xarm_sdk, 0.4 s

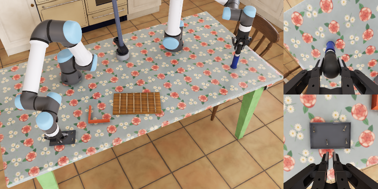R 602 -626 835, -24 9 -97, 34 94 0, 10. L 470 691 942, 0 1 -100, -40 -92 -1, 37. Camera 1603 -565 2151, -62 28 -73, 42 91 -1
right.set_servo_cartesian([601.6, -626.3, 835.2, 179.8, -14.8, 160.1])
right.set_gripper_position(100)
left.set_servo_cartesian([469.8, 690.9, 942.4, -179.6, 0.0, -23.4])
left.set_gripper_position(364)

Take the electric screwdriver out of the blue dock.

right.set_servo_cartesian([600.3, -626.4, 835.3, 179.6, -14.3, 157.2])
left.set_servo_cartesian([469.9, 689.9, 948.4, -179.7, 0.0, -23.4])
left.set_gripper_position(269)
